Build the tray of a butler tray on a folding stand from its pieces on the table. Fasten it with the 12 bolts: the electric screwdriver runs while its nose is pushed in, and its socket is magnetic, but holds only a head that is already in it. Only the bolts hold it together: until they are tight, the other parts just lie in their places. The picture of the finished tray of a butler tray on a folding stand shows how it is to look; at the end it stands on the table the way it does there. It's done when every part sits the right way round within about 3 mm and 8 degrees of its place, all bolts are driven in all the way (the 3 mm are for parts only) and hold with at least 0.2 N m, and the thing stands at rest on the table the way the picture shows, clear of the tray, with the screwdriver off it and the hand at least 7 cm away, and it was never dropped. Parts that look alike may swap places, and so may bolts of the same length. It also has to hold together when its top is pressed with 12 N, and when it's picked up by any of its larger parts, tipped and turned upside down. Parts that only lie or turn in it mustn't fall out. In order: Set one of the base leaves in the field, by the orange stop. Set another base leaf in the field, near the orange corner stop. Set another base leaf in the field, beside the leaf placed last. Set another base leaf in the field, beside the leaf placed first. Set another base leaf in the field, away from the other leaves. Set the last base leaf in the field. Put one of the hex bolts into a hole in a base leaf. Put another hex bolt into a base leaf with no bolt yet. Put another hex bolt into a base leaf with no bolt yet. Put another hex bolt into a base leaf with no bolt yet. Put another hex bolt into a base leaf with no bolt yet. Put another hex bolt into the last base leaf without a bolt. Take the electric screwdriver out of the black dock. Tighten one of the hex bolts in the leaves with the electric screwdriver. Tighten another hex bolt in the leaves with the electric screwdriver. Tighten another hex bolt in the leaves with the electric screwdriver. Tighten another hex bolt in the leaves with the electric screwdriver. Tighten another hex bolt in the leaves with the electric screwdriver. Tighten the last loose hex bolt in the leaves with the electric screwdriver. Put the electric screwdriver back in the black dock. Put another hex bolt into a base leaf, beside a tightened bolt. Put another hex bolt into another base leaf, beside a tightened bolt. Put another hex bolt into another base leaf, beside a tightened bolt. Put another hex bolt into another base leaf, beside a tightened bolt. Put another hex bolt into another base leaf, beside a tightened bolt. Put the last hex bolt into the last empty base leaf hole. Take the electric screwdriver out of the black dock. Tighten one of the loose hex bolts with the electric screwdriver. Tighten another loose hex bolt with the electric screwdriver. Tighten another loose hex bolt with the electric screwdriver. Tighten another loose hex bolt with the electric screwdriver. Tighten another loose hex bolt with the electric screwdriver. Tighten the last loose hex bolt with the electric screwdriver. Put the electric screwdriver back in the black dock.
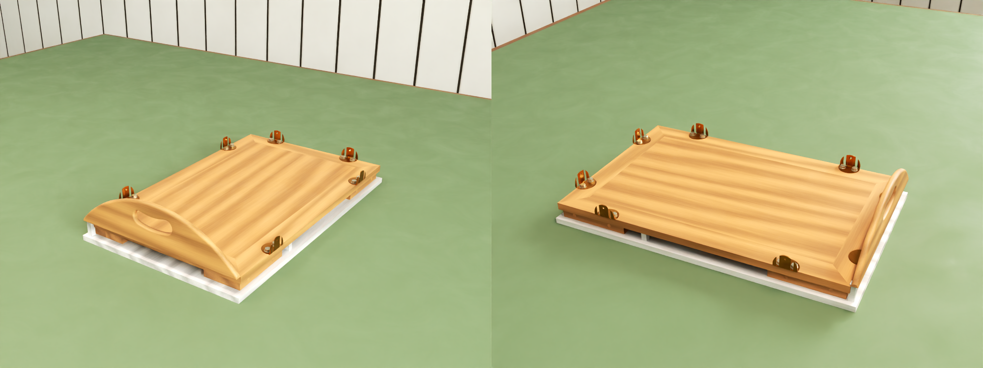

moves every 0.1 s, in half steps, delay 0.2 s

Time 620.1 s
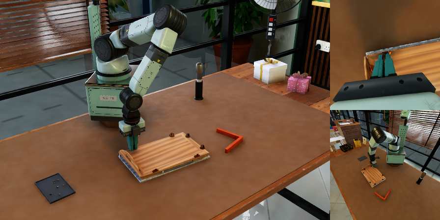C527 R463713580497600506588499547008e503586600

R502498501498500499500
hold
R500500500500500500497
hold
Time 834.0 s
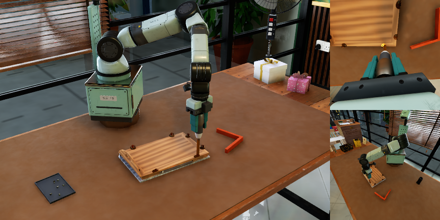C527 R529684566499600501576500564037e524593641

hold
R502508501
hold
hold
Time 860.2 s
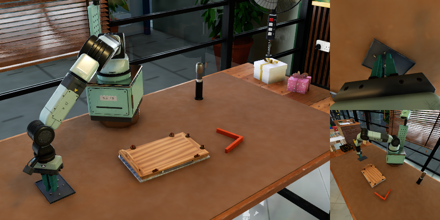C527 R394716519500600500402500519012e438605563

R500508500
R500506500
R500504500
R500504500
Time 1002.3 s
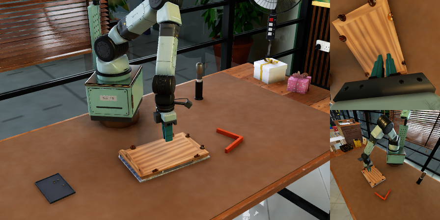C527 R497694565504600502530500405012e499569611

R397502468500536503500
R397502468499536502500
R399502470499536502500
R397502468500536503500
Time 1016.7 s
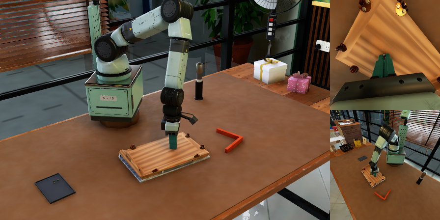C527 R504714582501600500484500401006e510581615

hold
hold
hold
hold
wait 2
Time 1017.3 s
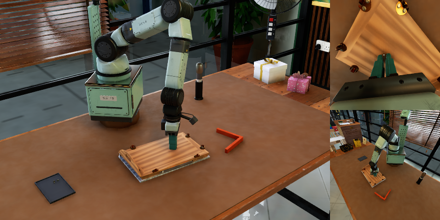C527 R504714582500600500484500401011e511581615

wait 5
R500496500
R500492500
R500486500
R500482500500500503500
R500482500501500508500
R500482500503500517500
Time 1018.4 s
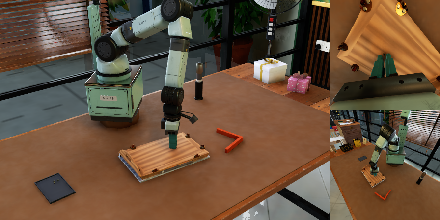C527 R504713582500600500484500401011e510580616

R498484499503500524500
R497486500503500530500
R499486502506500533500
R500486500506500536500
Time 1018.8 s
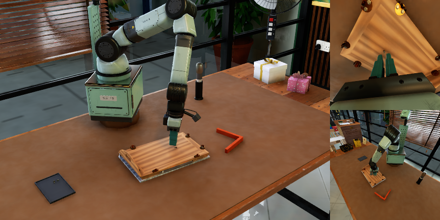C527 R504709582490599502484500401011e516582626

R498488499506500536500
R498490499506500536500
R498490499506500536500
R499488502505500538500
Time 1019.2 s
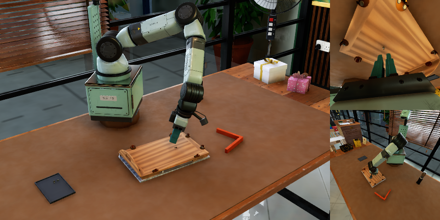C527 R504706582465593506484500401011e524594637

R497488500505500538500
R498488499504500535500
R498488499504500535500e511566505
R497486500506500536500e510576510
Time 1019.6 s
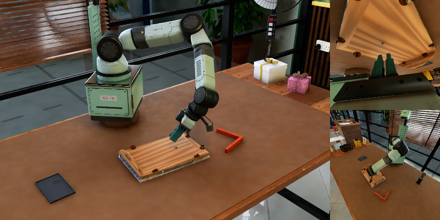C527 R504703582439579509484499401011e529610641

R496486502507500532500e507574510
R499488502504500525500e504564508
R499494502503500520500e501550506
R498500499502500514500e499540502
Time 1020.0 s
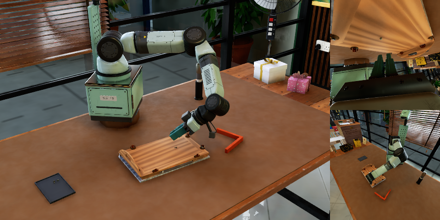C527 R503700582423563512484499401011e531621643

R498506499
R500508500e499522504
hold
R500504500
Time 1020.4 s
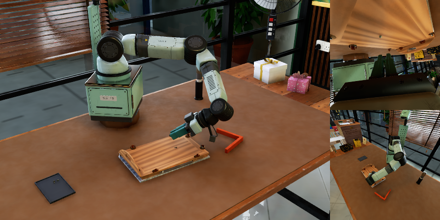C527 R503700582417555513484499401011e531631644

hold
hold
hold
hold
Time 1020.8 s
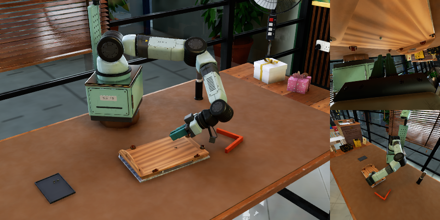C527 R503701582417555513484499401011e531631644

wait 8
R503506500
R504510501
R504512501
R503510500
R503510500
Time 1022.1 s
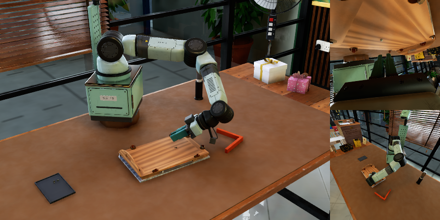C527 R504702582417555513484499401011e530632644

R503512500
R503512500
R504512498
R506512499
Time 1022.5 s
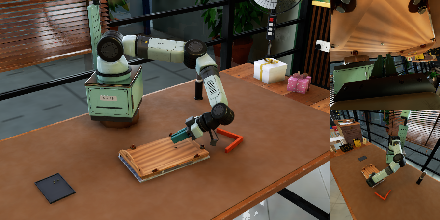C527 R504705582417555513484499401011e530634643

R504512501
R503512500
R503510500
R503512500
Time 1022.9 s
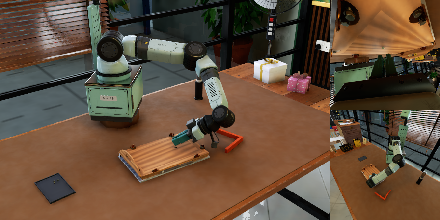C527 R505707582417555513484499401011e530636642

R502512501
R500510500
R500508500
R500506500500502500500
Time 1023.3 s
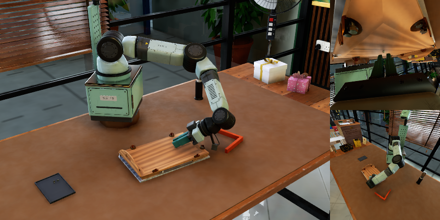C527 R506710582417555513484499401011e530637641

R500504500
hold
hold
R500502500
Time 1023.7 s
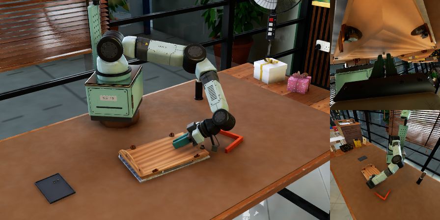C527 R506711582417555514483499401011e529638640

hold
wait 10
R500502500
hold
R501502498
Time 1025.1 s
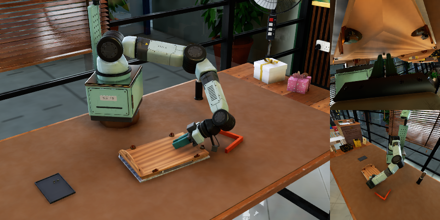C527 R506711582417555514483499401011e529638640

hold
hold
hold
hold
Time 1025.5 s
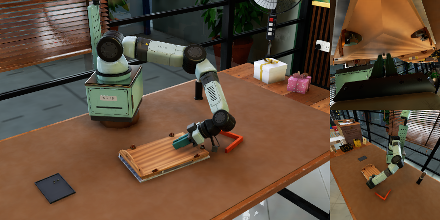C527 R506711582417555514483499401011e529639640

hold
hold
R499502502
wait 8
R500500500500500500495
hold
hold
R500500500500500500497
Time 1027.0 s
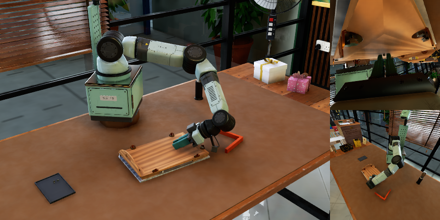C527 R506712582417555514483499401011e529639640

hold
hold
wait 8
R500496500
R500490500
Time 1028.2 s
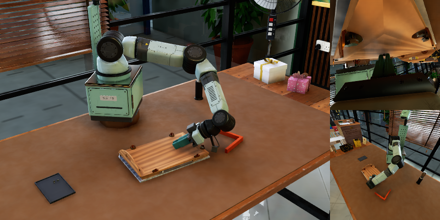C527 R506712582417555514483499401006e529639640

R500482500
R502480501500498497500
R505480506499494492500
R510486514499490484500
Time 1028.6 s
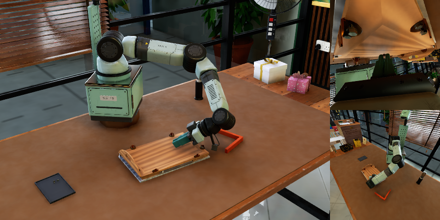C527 R506709582418555514483499401006e530637641

R512492518497486476500
R512498521498482472500
R513500519499480467500
R514500518500480466500
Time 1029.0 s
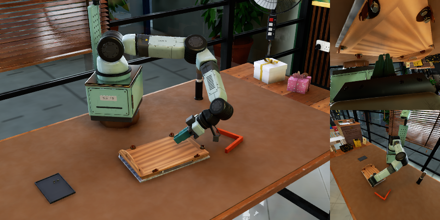C527 R508707585426567505493500400006e531627651

R513500517500482466500
R511500515502480467500
R513500517502480467500e490436525
R511500515503480468500
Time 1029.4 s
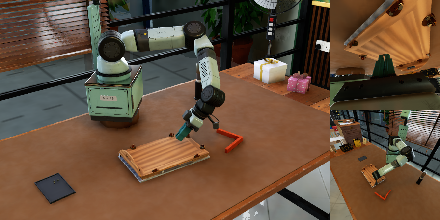C527 R510707589443582497505500400006e531617657

R510500517504480466500
R508500516507482466500
R508500516509482467500
R508500516509480467500e473424451
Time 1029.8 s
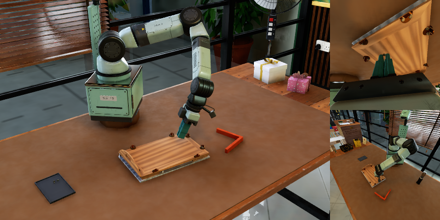C527 R512707592465593492520500402006e528602660

R510500517512480467500
R509500519512480467500
R512498518512480469500e462442426
R512500521512480469500
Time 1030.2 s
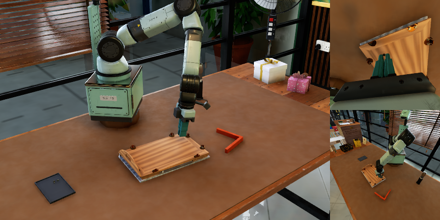C527 R514707595489599497533500406006e522586650

R515500520513482472500
R513502519511486478500
R511510515508490486500
R510516510506494492500
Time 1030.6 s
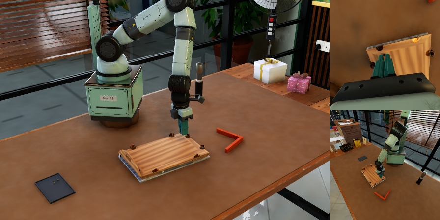C527 R517707600510599505546500411006e515576635

R507516505
R505512503
R502508501
R500502500
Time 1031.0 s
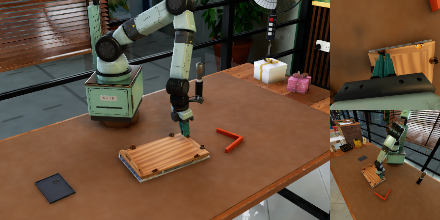C527 R518710602514599508549500413006e515578631

hold
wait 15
R502502501
R503506502
R503510502501498498500
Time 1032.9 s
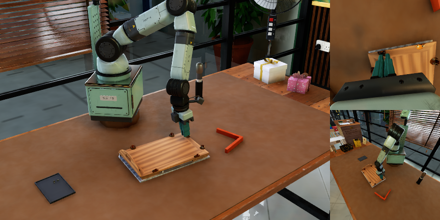C527 R519710602514599508549500413006e515579631

R502510501
R500506500
R500504500
hold
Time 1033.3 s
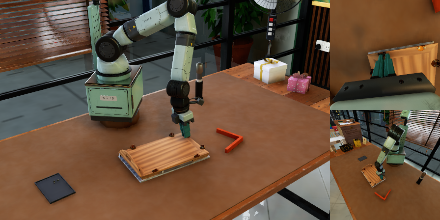C527 R519712602515598509549500413006e516580630

R499502502
hold
R502502501
hold
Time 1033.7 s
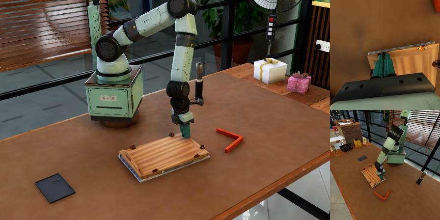C527 R519713602515598509549500413006e516581630

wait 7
R498500499
hold
hold
hold
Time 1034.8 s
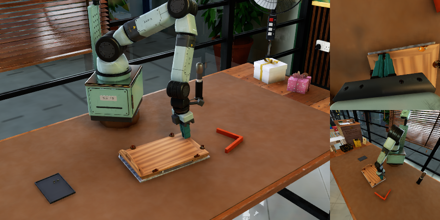C527 R519713602515598509549500413006e516581630

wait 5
R500502500
R500504500
R500504500
R500504500
R500504500
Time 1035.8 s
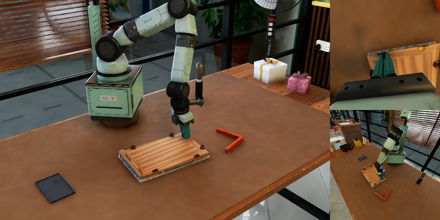C527 R519713602515598509549500413006e517581630

R500504500
R500504500
hold
hold
